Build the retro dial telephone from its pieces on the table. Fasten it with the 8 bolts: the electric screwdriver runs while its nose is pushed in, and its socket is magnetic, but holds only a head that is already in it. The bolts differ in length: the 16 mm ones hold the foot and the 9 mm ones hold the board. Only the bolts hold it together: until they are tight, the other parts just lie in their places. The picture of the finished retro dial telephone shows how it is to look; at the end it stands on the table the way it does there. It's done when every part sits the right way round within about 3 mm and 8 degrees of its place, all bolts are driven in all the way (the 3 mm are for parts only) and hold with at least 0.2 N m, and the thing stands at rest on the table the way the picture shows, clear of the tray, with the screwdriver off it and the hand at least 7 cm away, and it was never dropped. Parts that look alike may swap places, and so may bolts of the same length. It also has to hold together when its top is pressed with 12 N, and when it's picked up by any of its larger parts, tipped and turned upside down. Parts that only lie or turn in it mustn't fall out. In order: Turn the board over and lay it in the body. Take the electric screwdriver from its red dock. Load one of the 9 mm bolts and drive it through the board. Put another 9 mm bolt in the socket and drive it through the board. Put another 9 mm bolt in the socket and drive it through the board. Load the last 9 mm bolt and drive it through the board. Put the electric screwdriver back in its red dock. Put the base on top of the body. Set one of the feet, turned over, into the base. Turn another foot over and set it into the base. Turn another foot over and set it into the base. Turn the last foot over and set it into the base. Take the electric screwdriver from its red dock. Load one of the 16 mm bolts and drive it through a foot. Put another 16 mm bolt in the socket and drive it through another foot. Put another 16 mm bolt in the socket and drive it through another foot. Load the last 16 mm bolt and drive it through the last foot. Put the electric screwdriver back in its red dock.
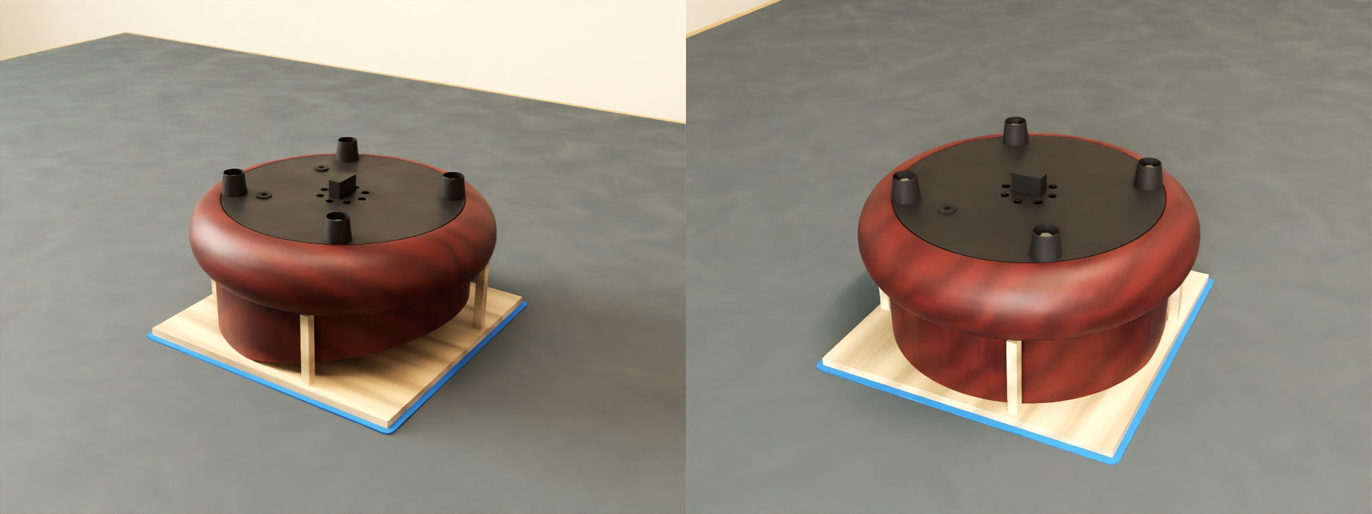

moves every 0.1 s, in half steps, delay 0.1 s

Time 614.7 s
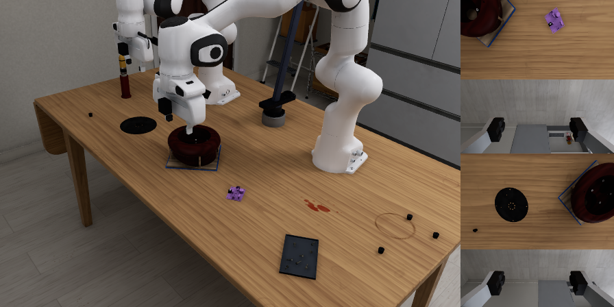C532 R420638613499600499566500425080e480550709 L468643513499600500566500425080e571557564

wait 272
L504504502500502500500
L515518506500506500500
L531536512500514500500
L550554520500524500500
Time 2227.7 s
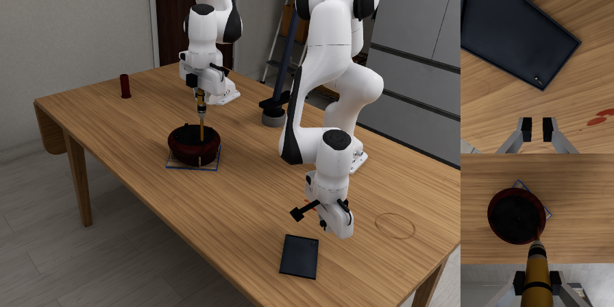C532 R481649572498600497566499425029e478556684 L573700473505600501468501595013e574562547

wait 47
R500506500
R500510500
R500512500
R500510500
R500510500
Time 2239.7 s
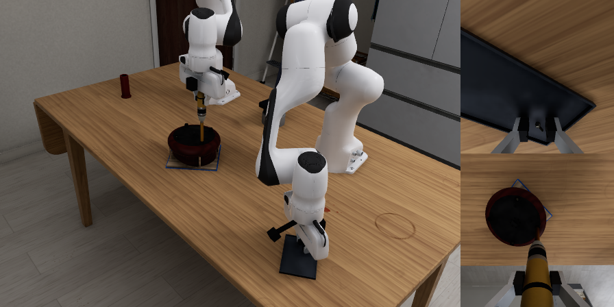C532 R481652571498600497566499425029e478556683 L558713467505600501469501595019e560574539

hold
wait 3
L504500502
L511500504
L515502506
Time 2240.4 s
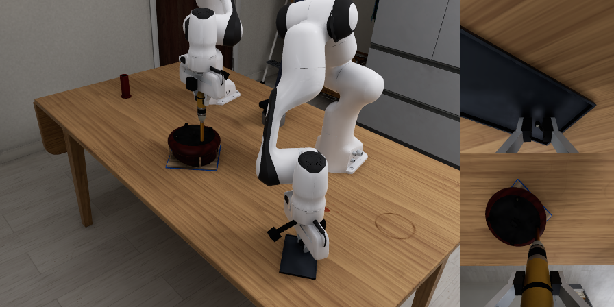C532 R481652571498600497566499425029e478556683 L559713467505600501469501595013e560574539

L516502508
L514502509
L513500508
L510500507
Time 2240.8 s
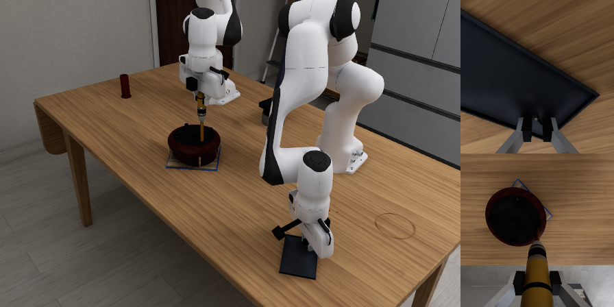C532 R481652571498600497566499425029e478556683 L562713469505600501469501595013e561573539

hold
hold
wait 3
L502500499
hold
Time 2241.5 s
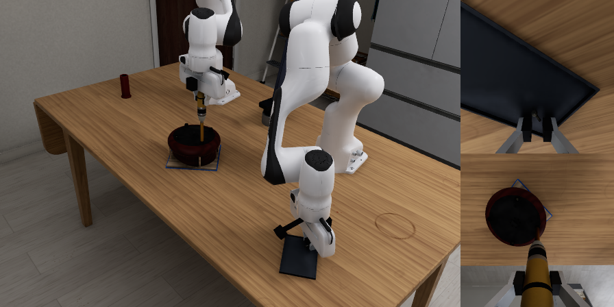C532 R481652571498600497566499425029e478556683 L563713470505600501469501595013e562572539

L502502499
hold
L500502500
hold
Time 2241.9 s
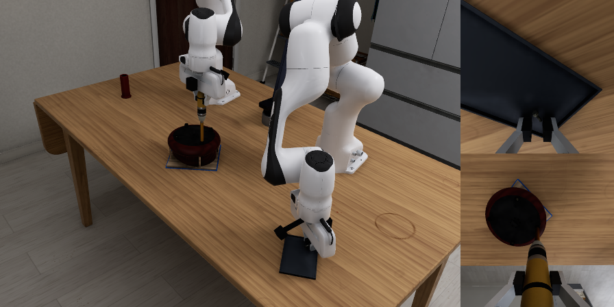C532 R481652571498600497566499425029e478556683 L563713469505600501469501595013e562573539

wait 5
L500500500500500500487
hold
hold
hold
hold
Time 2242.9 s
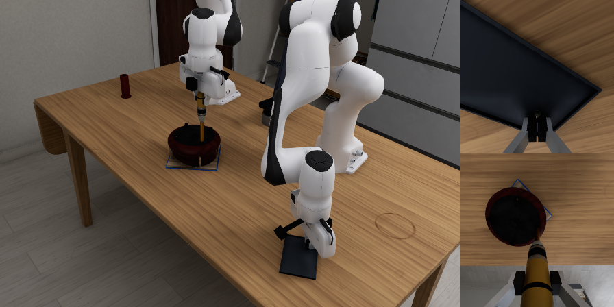C532 R481652571498600497566499425029e478556683 L563713469505600501469501595002e562573539

hold
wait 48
L500498500
L497484502
L493468508501502502500
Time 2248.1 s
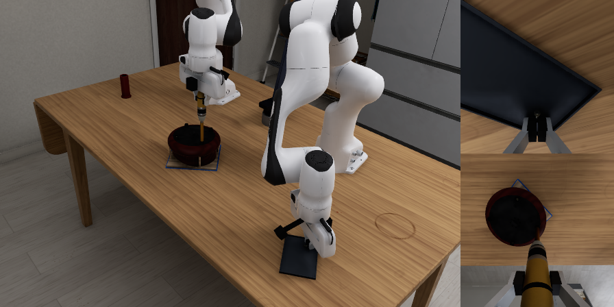C532 R481652571498600497566499425029e478556683 L563713469505600501469501595002e562573539

L477452520508508507500
L462448536515516514500
L447446552524526525500
L438448567529534536500
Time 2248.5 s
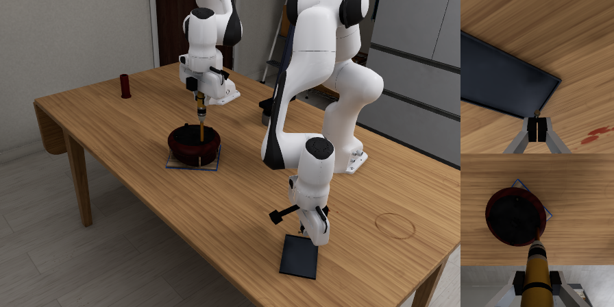C532 R481652571498600497566499425029e478556683 L557703475498600507478492597002e567566545

L433450578532538543500
R501510502 L431454584533540548500
R501498502 L432460586530538550500
R500482500 L433462588528536554500
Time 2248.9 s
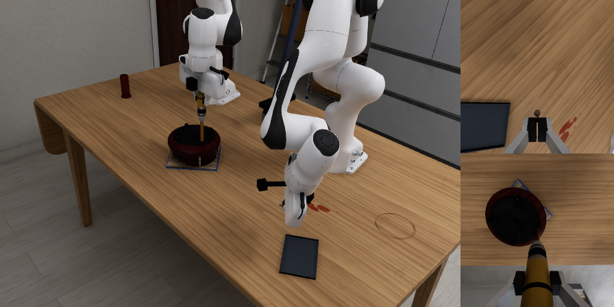C532 R481652571498600497566499425029e478556683 L544694491475591533511469595002e578559550

R502470499 L433466588525534556500
R505456494 L433468588522532559500
R516440481 L433472590520528560500
R527432470 L434474589520524563500
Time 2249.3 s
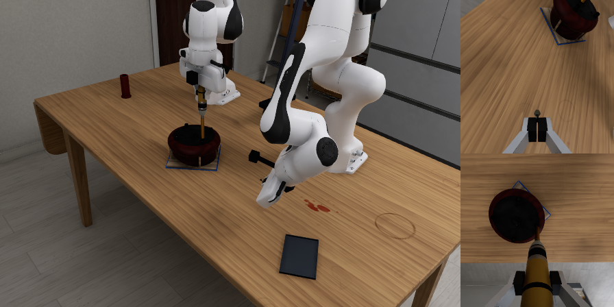C532 R482645571498600497566499425029e479555685 L530687510454570555547467582002e581557552

R542432456 L435476591518522564500
R549436446 L437478590516520565500
R554444439 L441480589514516562500
R556456435 L445484584513510558500
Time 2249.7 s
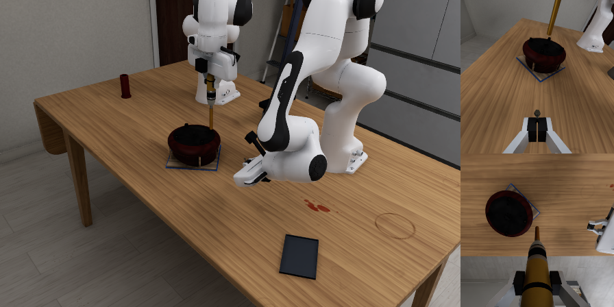C532 R491632561498600498566500424029e479557681 L517682529439538570571485569002e578559549

R558478437 L454490569508506541500
R552498443 L464496555506502521500
R537514460 L474500539503500508500
R520520477 L480502527
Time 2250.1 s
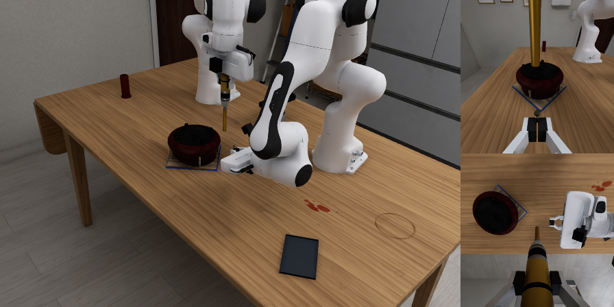C532 R502628549498600498566500424029e480565668 L508680543435519574575500566002e573562547

R507522492 L483504520
R502522499 L484504519
R501522502 L490504513
R500518500
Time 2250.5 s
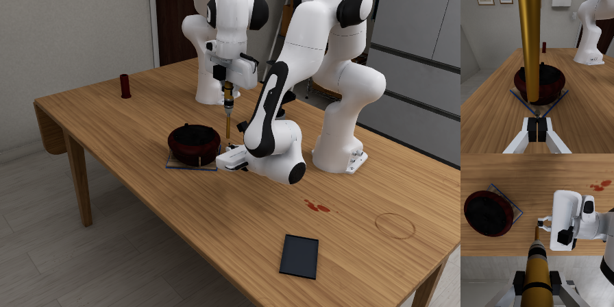C532 R504633547498600498566499425029e480567665 L504681547435518574575500566002e571563548

R500510500 L500500500
hold
hold
hold
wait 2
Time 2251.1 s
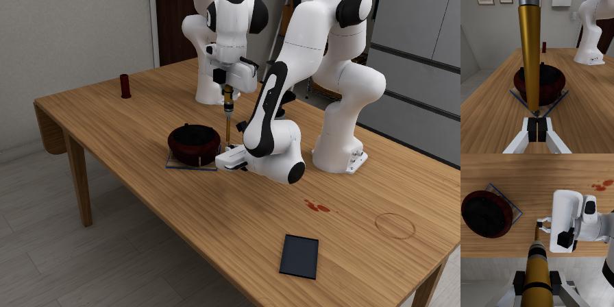C532 R504635547498600497566499425029e480567664 L504681547435518574575500566002e571563548

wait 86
R500500500
R501504502
R502508503
R504508505
R504504502
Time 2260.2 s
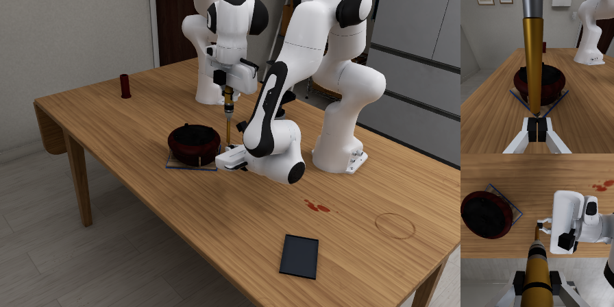C532 R504636547498600497566499425029e480567665 L504681547435518574575500566002e571563548

hold
R500500500
hold
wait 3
R500504500
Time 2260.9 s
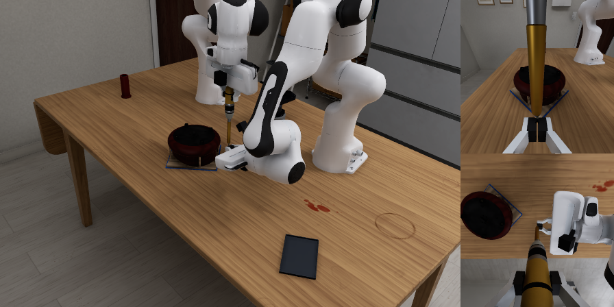C532 R504637547498600497566499425029e480567665 L504681547435518574575500566002e571563548

R500508500
R500510500
R500510500
R500510500
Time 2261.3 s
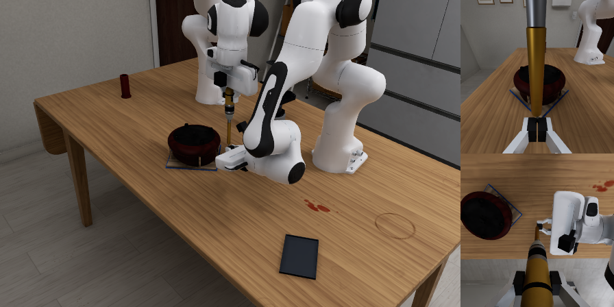C532 R504638547498600497566499425029e480567665 L504681547435519574575500566002e571563548

R498510501
R498510501
R498510501
R500510500
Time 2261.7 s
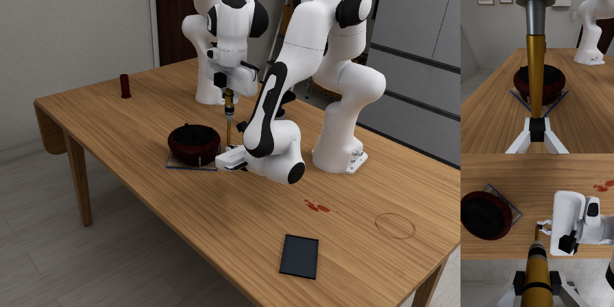C532 R504639547498600497566499425029e480567665 L504681547435518574575500566000e571563548

R502506499
R500498500500500500500 L500500500
hold
hold
